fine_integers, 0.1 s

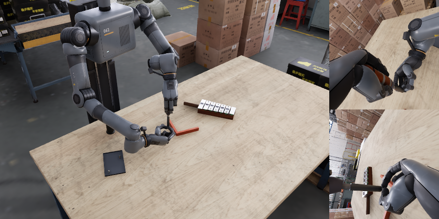R 547 -75 92, -32 95 8, 82 32 -47, 0, tips 18 40 107, 25 54 108, 6 44 66, -13 42 58. L 550 -83 216, -3 3 -100, -73 68 4, 21, tips 17 -27 124, 25 -64 124, 6 -65 124, -14 -43 56. Base. Camera 1245 -891 991, -53 60 -59, 75 66 -1
54688,-7543,9214,-11610,-9767,-6069,0,1778,4042,10690,2453,5352,10834,560,4438,6586,-1341,4161,5842,55001,-8266,21576,12479,-28702,-621,2101,1683,-2672,12365,2506,-6390,12410,560,-6455,12438,-1357,-4289,5612,0,0,0

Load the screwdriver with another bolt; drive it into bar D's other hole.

54689,-7515,9286,-11609,-9778,-6071,0,1870,4205,10632,2453,5035,10596,560,4437,6597,-1351,4158,5852,55105,-8202,21659,9682,-29801,-638,634,2088,-5861,11099,2506,-5093,12009,460,-4826,11705,-1339,-4244,5618,-2,-1,-1
